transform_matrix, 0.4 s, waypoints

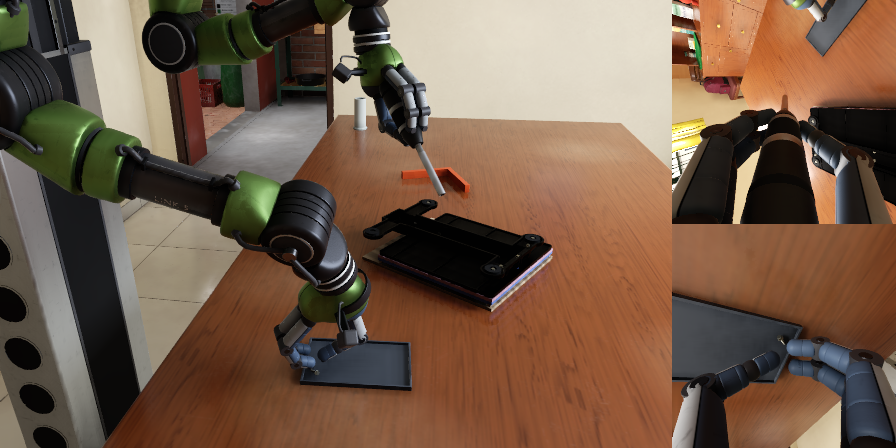R 358 -136 20, -28 6 -96, -84 -51 21, 7, tips 0 -13 129, 12 11 130, -12 11 131. L 461 109 278, 49 -56 -66, -43 51 -75, 19, tips 0 21 145, 12 -16 146, -12 -14 145. Base. Camera 512 -728 511, -18 89 -42, 98 19 -2
right matrix: 0.474 -0.835 -0.278 0.358 -0.859 -0.508 0.064 -0.136 -0.195 0.209 -0.958 0.020; gripper: 0.007; thumb: 0.000 -0.013 0.129; index: 0.012 0.011 0.130; middle: -0.012 0.011 0.131
left matrix: -0.758 -0.426 0.495 0.461 -0.653 0.509 -0.562 0.109 -0.012 -0.748 -0.663 0.278; gripper: 0.019; thumb: 0.000 0.021 0.145; index: 0.012 -0.016 0.146; middle: -0.012 -0.014 0.145
base: 0.000 0.000 0.000

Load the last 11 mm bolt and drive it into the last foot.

right matrix: 0.446 -0.851 -0.277 0.358 -0.874 -0.481 0.073 -0.136 -0.195 0.210 -0.958 0.009; thumb: 0.000 -0.012 0.129; middle: -0.012 0.012 0.131
left matrix: -0.758 -0.426 0.495 0.461 -0.653 0.509 -0.561 0.109 -0.013 -0.748 -0.664 0.279; gripper: 0.004; thumb: 0.000 -0.010 0.130; index: 0.012 0.012 0.132; middle: -0.012 0.006 0.136
